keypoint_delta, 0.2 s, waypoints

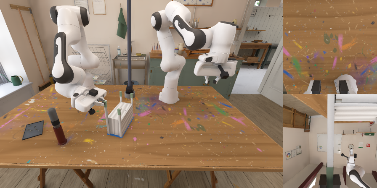R -200 369 613, 93 22 -28, 29 1 96, 8. L 387 261 675, 0 100 -1, -100 0 1, 27. Camera 591, 1 45 89, 100 -1 0

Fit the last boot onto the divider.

R500503499502499510497498494 L500500500
